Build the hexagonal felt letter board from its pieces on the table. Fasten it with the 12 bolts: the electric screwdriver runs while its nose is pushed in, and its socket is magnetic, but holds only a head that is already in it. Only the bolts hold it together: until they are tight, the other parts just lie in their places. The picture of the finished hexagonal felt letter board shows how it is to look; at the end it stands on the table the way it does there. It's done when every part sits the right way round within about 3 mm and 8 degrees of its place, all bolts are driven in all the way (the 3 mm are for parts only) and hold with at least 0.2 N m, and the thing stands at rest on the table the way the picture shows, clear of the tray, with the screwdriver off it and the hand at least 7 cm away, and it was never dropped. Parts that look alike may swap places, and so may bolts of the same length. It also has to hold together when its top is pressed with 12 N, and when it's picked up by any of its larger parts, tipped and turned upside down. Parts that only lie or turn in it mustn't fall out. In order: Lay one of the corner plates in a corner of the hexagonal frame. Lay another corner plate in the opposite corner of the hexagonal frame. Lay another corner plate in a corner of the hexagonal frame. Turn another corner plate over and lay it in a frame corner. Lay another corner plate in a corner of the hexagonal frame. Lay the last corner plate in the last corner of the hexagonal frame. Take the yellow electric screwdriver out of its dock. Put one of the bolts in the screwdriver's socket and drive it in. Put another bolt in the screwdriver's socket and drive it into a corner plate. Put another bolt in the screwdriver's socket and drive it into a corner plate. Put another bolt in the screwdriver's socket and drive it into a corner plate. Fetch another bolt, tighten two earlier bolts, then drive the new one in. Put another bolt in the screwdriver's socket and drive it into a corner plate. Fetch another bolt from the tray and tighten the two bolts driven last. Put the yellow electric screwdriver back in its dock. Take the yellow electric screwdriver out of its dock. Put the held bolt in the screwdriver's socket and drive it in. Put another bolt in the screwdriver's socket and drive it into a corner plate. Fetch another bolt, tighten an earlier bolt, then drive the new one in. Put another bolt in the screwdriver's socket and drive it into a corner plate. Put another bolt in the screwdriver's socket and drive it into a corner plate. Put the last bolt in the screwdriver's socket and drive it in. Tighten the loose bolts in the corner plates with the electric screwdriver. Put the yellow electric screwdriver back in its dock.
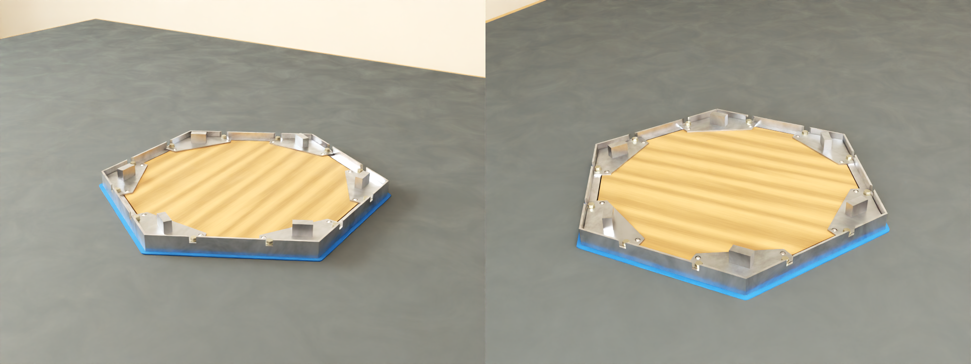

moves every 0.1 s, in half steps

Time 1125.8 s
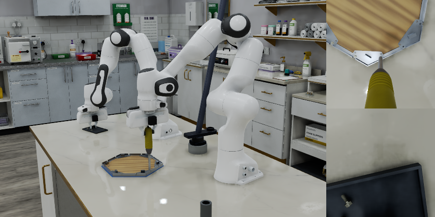C513 R383673855500600500585500553007e442528838 L480628670499600502586500552034e581515682

R500504500 L502508501
R500502500500500500515
R500502500500500500504
hold
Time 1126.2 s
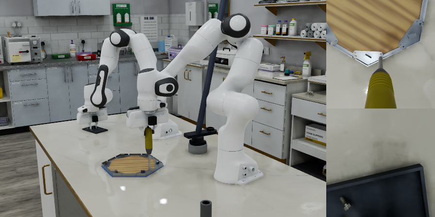C513 R383674855500600500585500553018e441529838 L480628670499600502586500552034e581515682

hold
hold
hold
hold
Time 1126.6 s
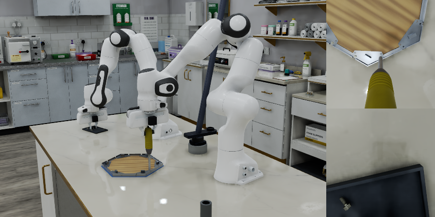C513 R383674855500600500585500553011e441529838 L480628670499600502586500552034e581515682

hold
R500498500 L502508501
R500494500
R501488498500496500500
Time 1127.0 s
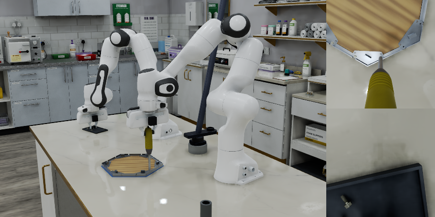C513 R383673855500600500585500553011e441528838 L480628670499600502586500552034e580515682

R504482497500488500500
R507480495500480500503
R508478493500474500500
R508478493500474500500
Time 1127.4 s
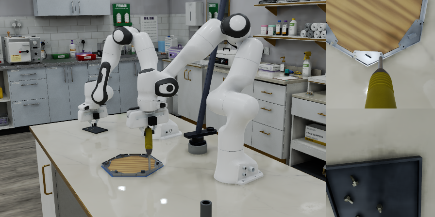C513 R385668854500600500575500566014e445525837 L480628670499600502586500552034e580515682

R506484492500478500496 L500508500
R505492494500484500500
hold
hold
